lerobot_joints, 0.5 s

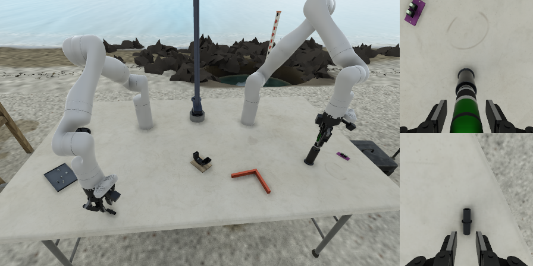R joints -12 52 -8 75 7 53 65, 636 -409 51, 1 1 -100, 88 -47 0, 26. L joints -46 29 -23 101 14 52 137, 440 549 159, 1 1 -100, 86 -50 0, 53. Camera 1085 -98 741, -78 9 -62, 9 100 2
{"right_j1.pos": -12.5, "right_j2.pos": 51.9, "right_j3.pos": -8.1, "right_j4.pos": 75.4, "right_j5.pos": 7.2, "right_j6.pos": 53.0, "right_j7.pos": 64.9, "right_grip.pos": 31, "left_j1.pos": -45.7, "left_j2.pos": 28.6, "left_j3.pos": -22.7, "left_j4.pos": 101.2, "left_j5.pos": 14.0, "left_j6.pos": 52.0, "left_j7.pos": 137.2, "left_grip.pos": 62}

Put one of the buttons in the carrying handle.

{"right_j1.pos": -12.5, "right_j2.pos": 51.9, "right_j3.pos": -8.1, "right_j4.pos": 75.4, "right_j5.pos": 7.2, "right_j6.pos": 53.0, "right_j7.pos": 65.0, "right_grip.pos": 31, "left_j1.pos": -46.3, "left_j2.pos": 26.8, "left_j3.pos": -23.4, "left_j4.pos": 99.3, "left_j5.pos": 12.9, "left_j6.pos": 55.7, "left_j7.pos": 138.1, "left_grip.pos": 62}
